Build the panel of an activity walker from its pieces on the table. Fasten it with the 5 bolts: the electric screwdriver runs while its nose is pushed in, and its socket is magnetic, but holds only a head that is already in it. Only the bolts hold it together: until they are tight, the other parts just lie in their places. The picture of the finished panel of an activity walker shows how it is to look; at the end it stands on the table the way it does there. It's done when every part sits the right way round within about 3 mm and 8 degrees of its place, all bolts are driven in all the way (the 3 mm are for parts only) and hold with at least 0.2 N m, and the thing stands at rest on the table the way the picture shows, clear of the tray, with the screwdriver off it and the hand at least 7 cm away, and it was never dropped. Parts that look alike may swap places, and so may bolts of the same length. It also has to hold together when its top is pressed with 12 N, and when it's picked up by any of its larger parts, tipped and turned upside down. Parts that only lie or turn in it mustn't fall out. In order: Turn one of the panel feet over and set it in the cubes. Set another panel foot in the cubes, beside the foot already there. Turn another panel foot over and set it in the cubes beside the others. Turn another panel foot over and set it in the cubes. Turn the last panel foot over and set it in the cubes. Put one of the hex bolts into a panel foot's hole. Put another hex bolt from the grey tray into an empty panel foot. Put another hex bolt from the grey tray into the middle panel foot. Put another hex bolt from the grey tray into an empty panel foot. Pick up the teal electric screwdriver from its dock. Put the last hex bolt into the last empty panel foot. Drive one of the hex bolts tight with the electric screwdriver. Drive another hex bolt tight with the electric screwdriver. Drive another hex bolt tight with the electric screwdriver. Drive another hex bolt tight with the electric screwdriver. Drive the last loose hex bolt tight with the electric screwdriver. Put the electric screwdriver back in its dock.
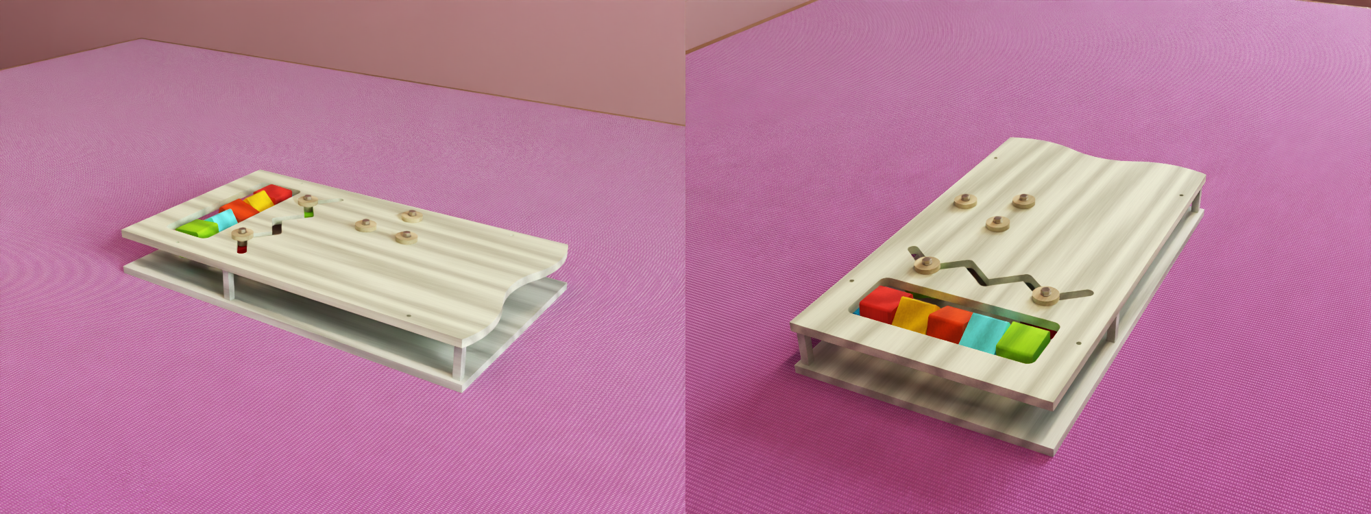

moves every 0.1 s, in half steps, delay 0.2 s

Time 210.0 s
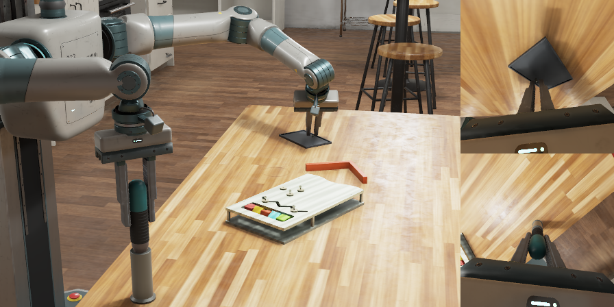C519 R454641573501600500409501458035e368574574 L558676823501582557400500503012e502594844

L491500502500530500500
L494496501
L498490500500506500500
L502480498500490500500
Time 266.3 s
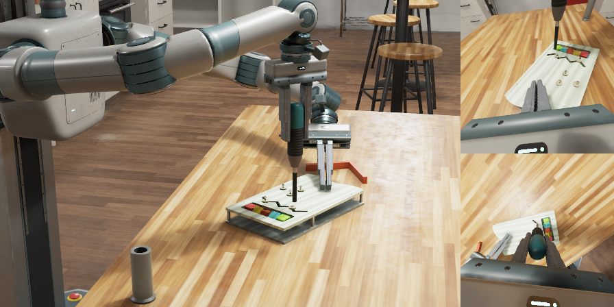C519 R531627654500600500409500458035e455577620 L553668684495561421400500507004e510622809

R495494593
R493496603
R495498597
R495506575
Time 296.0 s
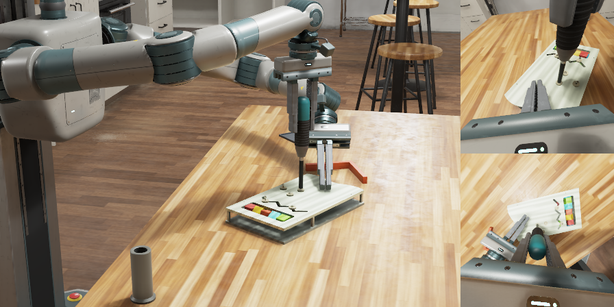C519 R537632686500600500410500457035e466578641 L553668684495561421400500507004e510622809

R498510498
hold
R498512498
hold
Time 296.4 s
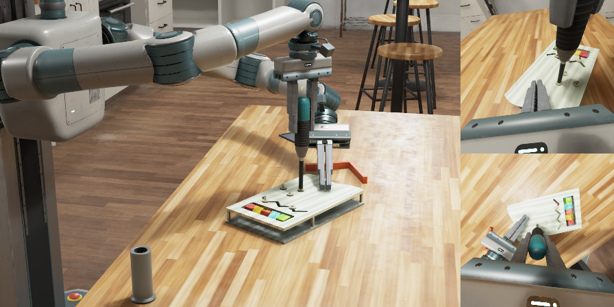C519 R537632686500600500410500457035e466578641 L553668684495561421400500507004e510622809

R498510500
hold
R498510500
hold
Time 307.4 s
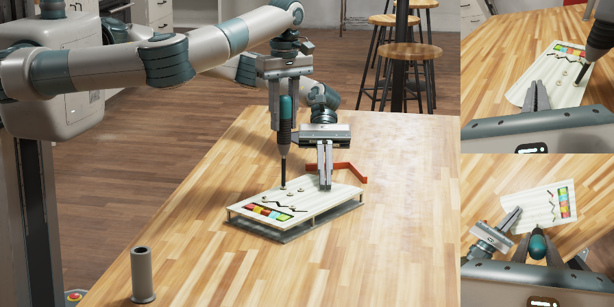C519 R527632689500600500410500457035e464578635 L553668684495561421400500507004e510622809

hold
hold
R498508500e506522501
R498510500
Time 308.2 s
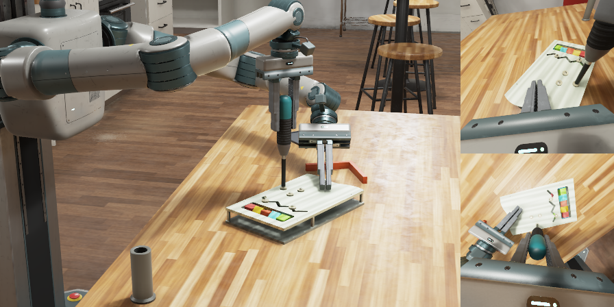C519 R527632689500600500410500457035e464580635 L553668684495561421400500507004e510621809

R498510500
hold
hold
hold
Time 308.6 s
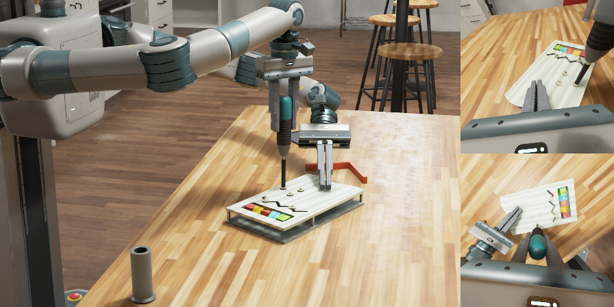C519 R527632689500600500410500457035e464580635 L553668684495561421400500507004e510622809

R498510500
hold
hold
hold
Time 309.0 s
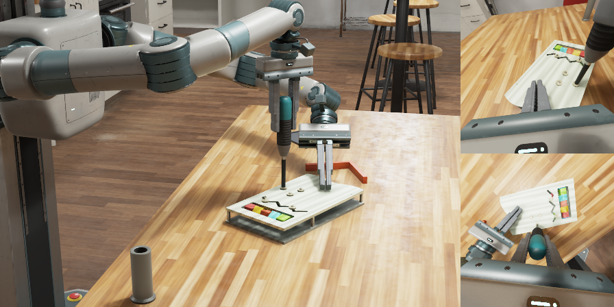C519 R527632689500600500410500457035e464580635 L553668684495561421400500507004e510622809

R498510500
hold
R498510500
hold
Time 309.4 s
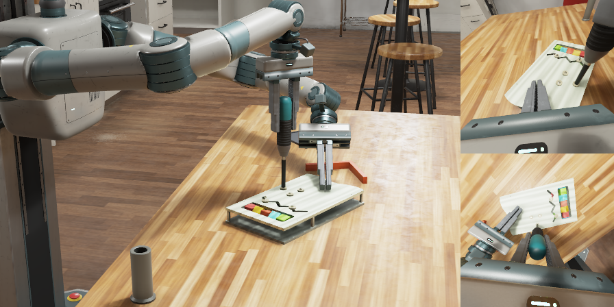C519 R527633689500600500410500457035e464580635 L553668684495561421400500507004e510622809

R498510500
hold
R498510500
hold
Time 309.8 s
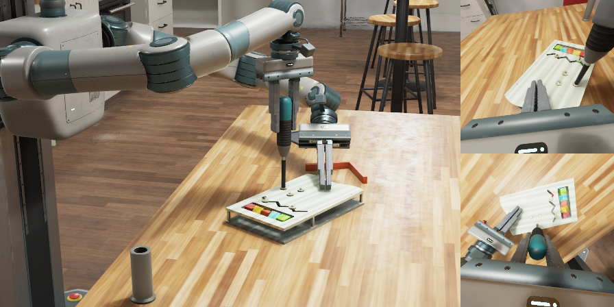C519 R527633689500600500410500457035e464581635 L553668684495561421400500507004e510622809

hold
hold
hold
hold
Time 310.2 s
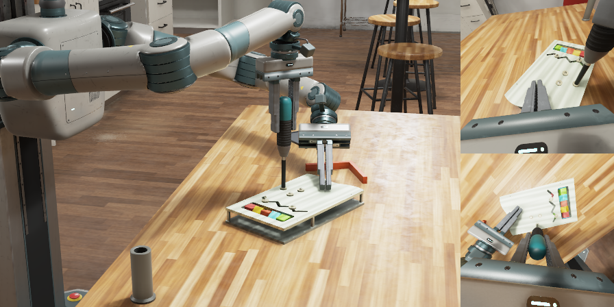C519 R527633689500600500410500457035e464581635 L553668684495561421400500507004e510622809

hold
hold
hold
hold
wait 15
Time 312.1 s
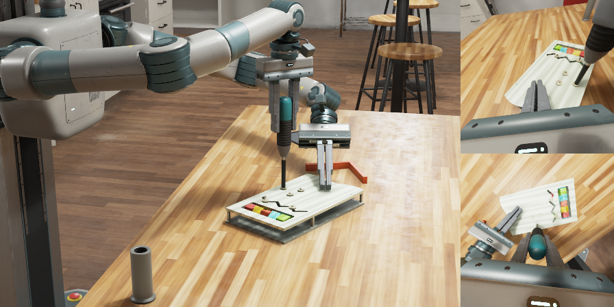C519 R527633689500600500410500457035e464581635 L553668684495561421400500507004e510622809

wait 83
R498504500
R498480500
R495458497e495470503
R487454483e488458489
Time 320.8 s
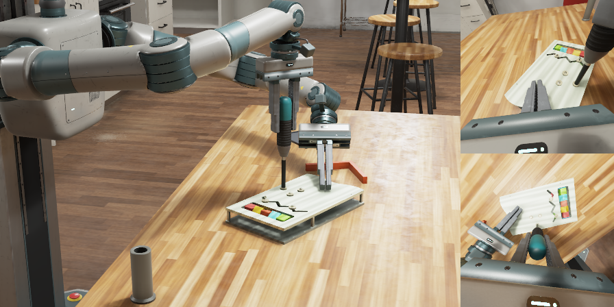C519 R527633689500600500410500457035e464581635 L553668684495561421400500507004e510622809

R477458463
R460472437
R449486418
R446496414
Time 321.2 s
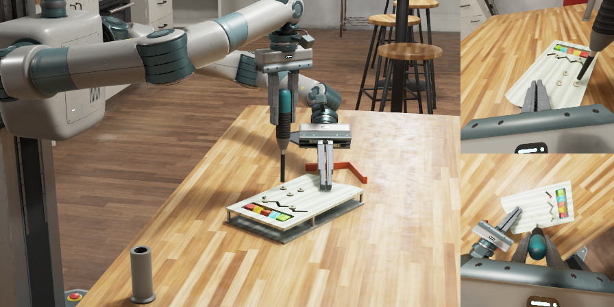C519 R526627687500600500410500457035e462575633 L553668684495561421400500507004e510622809

R449502420
R461510441
R475512462
R488512481
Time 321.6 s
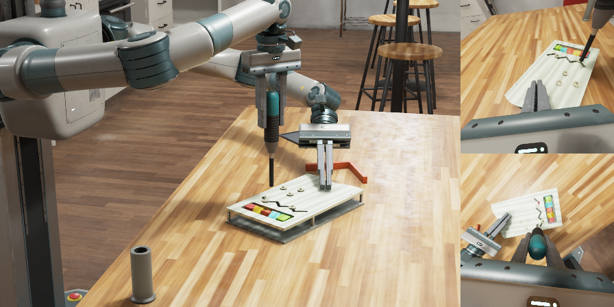C519 R518626674501600500410501457035e454575620 L553668683495561421400500507004e510621809

hold
R496502497
R498500498
hold
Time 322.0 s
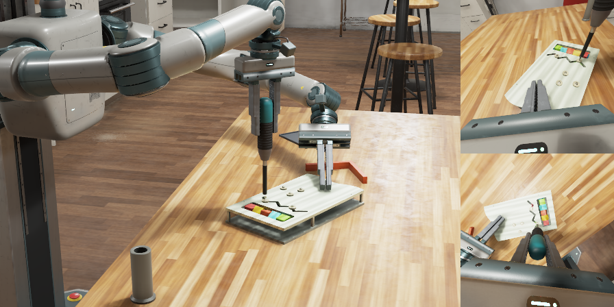C519 R515628669500600500410500457035e451577615 L553668684495561421400500507004e510621809

hold
hold
hold
hold
hold
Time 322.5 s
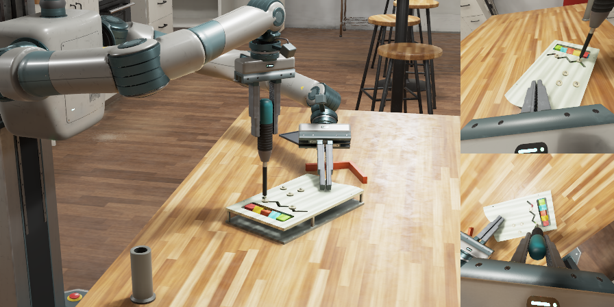C519 R515629669500600500410500457035e451577615 L553668684495561421400500507004e510621809

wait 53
R500496502
R502496502
hold
hold
hold
hold
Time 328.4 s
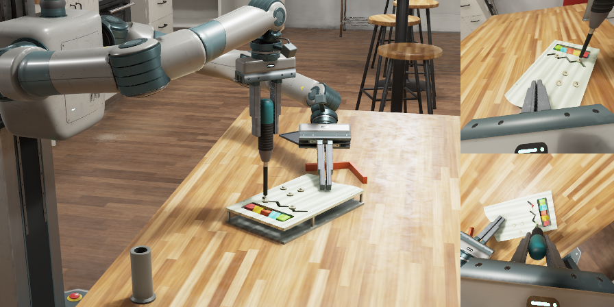C519 R515629669500600500410500457035e452577615 L553668684495561421400500507004e510621809

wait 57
R498500500
R498504500
R498510500
R498512500
R498514500
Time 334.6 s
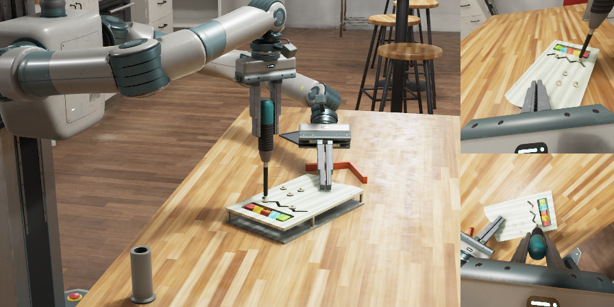C519 R515629669500600500410500457035e452577615 L553668684495561421400500507004e510621809

hold
R500508500
hold
hold
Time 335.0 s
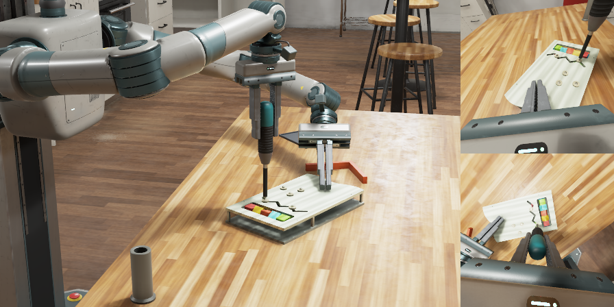C519 R515630669500600500410500457035e452578615 L553668684495561421400500507004e510621809

R498506502
R498508500
hold
hold
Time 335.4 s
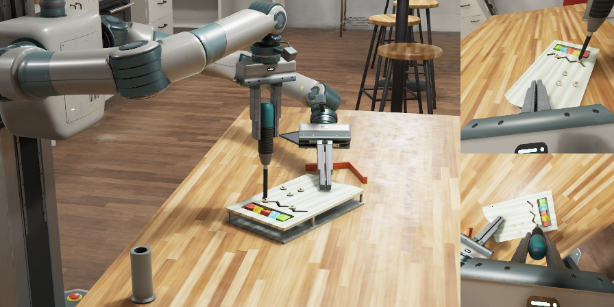C519 R515631669500600500410500457035e452578615 L553668684495561421400500507004e510622809

R500508500
hold
hold
R498508500
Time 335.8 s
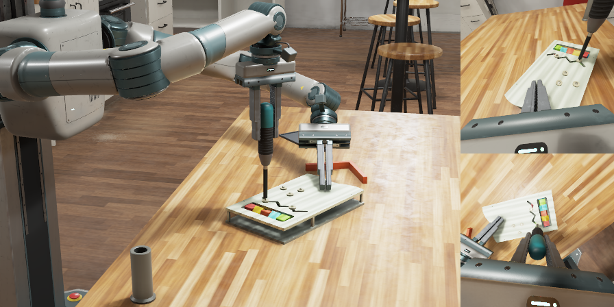C519 R515631669500600500410500457035e452579615 L553668684495561421400500507004e510622809

hold
R498508500
hold
R500508500
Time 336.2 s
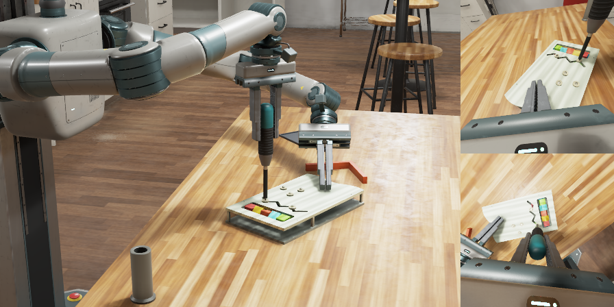C519 R515631669500600500410500457035e452579615 L553668684495561421400500507004e510622809

hold
R500510500
hold
hold
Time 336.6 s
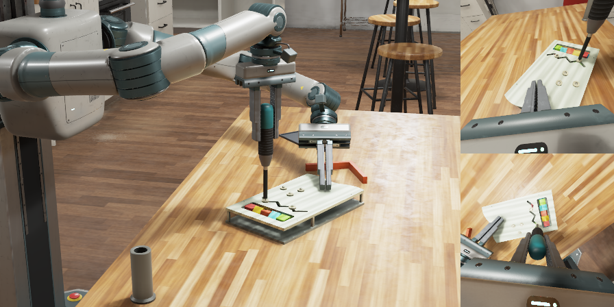C519 R515632669500600500410500457035e452579615 L553668684495561421400500507004e510622809

R498508500
hold
hold
hold
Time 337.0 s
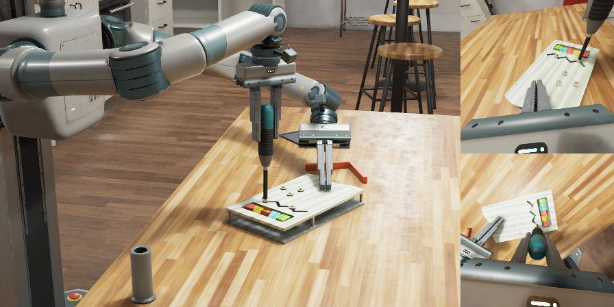C519 R515632669500600500410500457035e452579615 L553668684495561421400500507004e510622809

hold
Re509538504
hold
R500510500
